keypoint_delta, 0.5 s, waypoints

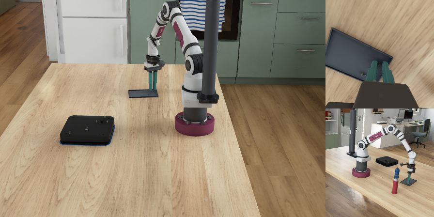R -42 868 2206, -1 100 -1, 88 1 47, 11. Camera 893, 0 41 91, 100 -1 0

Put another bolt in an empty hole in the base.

R501511499500500499500500500
